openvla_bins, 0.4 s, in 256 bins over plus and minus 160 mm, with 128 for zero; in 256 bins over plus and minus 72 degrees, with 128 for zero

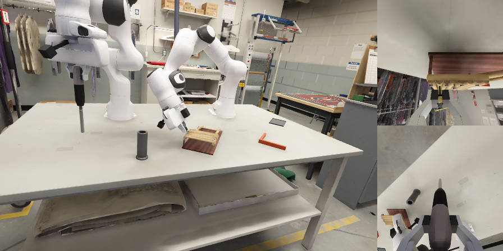R -337 -154 625, -10 94 34, -95 -18 24, 27. L -18 17 909, 48 87 13, 28 -30 91, 6. Camera 406, 10 -94 -33

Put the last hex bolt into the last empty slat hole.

128 128 128 128 128 128 0 128 130 128 128 128 128 12
